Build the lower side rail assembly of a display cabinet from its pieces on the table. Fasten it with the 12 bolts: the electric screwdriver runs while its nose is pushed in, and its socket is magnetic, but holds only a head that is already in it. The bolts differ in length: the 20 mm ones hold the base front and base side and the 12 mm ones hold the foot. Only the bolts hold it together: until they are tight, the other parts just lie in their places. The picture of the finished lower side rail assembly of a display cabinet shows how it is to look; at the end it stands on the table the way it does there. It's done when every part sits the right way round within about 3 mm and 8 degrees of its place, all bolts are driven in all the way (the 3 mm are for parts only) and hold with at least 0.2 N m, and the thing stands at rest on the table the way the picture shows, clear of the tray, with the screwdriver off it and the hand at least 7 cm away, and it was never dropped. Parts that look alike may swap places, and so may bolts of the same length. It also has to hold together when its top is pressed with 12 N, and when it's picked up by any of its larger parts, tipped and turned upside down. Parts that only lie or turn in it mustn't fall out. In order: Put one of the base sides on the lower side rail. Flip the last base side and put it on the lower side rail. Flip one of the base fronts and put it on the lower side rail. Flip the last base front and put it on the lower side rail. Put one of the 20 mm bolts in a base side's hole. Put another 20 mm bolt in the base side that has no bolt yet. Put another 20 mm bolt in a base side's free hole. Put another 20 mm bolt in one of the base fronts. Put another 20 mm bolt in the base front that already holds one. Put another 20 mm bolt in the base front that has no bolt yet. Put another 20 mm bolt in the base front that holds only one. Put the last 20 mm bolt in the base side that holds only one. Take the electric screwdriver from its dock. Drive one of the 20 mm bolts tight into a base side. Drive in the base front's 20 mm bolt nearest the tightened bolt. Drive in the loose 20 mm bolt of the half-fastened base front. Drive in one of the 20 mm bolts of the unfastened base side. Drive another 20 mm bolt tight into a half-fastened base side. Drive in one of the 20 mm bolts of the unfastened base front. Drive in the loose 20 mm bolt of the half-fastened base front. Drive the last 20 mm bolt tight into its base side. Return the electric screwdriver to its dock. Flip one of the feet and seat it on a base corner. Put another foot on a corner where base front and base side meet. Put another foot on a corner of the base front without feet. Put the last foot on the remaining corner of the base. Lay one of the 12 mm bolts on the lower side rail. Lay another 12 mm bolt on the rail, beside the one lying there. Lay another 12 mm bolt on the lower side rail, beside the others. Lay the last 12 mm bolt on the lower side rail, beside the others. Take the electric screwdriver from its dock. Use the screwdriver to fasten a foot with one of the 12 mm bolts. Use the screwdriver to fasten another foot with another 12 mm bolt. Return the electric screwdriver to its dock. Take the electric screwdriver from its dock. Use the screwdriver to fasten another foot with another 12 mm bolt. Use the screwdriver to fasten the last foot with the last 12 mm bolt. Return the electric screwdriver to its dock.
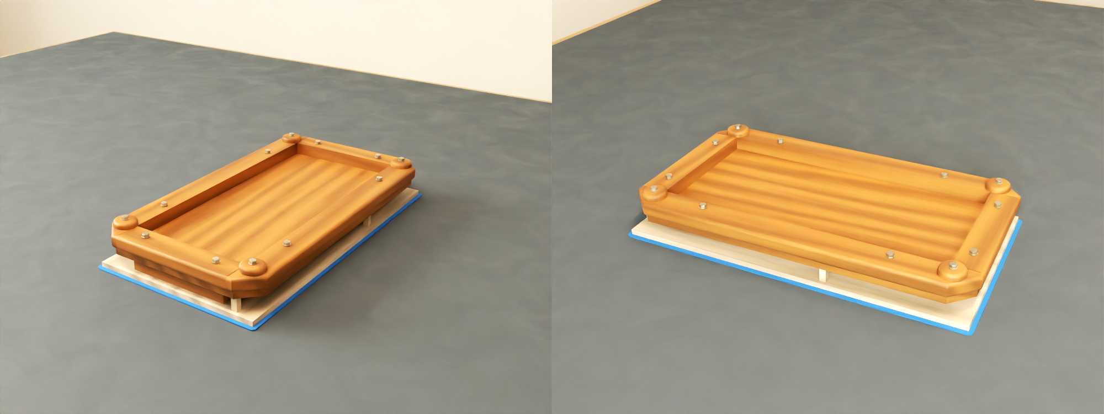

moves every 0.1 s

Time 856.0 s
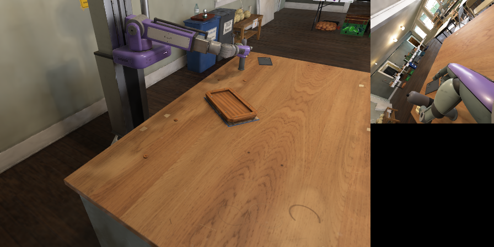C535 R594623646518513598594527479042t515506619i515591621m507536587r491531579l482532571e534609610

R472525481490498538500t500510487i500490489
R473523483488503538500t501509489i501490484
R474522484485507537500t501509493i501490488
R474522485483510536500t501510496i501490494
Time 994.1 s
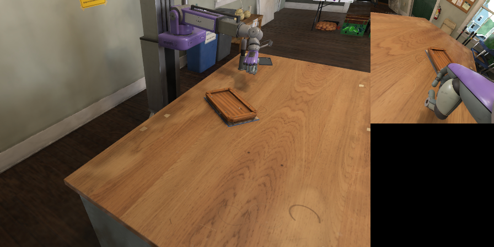C535 R601643585517598496453504412000t518536604i519560604m506536587r492532578l482532570e583592629

R523499548502500499500
R523500549502500499500
R523500549502500499500
R523500547
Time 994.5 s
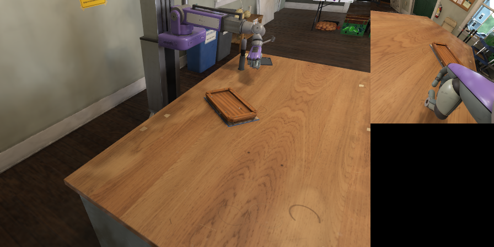C535 R610644605518598497453506412000t518536604i519560604m506536587r492532578l482532570e590592646

R523499548502499499500
R523499548
R523498549501499499500
R523499548
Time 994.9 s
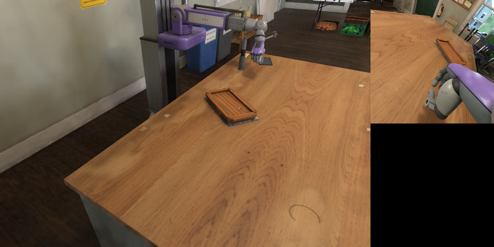C535 R620643625519598498454507411000t518536604i519560604m506536587r492532578l482532570e597591662

R522499548501499499500
R522499548
R523499548501499499500
R522500548500499499500
